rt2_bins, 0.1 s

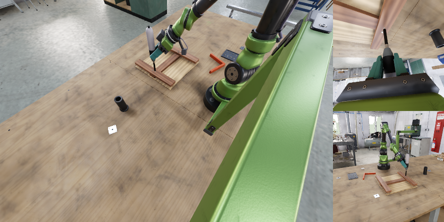R 396 68 154, 59 34 -73, -51 86 0, 32. Camera 19 449 527, 29 -37 -88, -79 -61 0

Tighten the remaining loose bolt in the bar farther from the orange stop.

0 128 128 127 128 128 128 195
